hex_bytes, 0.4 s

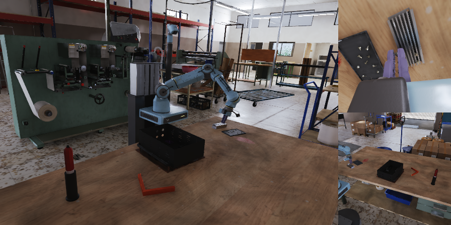R 434 506 1557, -31 94 -13, -38 0 93, 6. Base. Camera 559, 1 28 96, 100 -4 0

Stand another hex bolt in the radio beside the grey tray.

80398782C8839026A7F33800800800
